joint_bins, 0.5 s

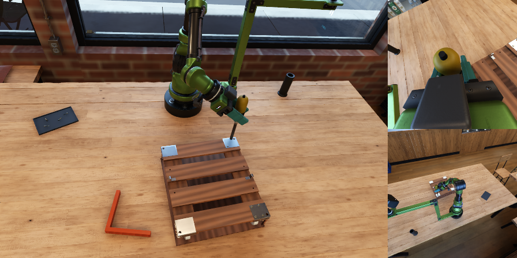R joints 26 -7 22 141 50 72 -143, 277 161 205, 20 79 -58, 96 -26 -3, 40. Camera 837 -120 778, -66 14 -74, 12 99 8

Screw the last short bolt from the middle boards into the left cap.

128 125 127 126 124 132 131 64
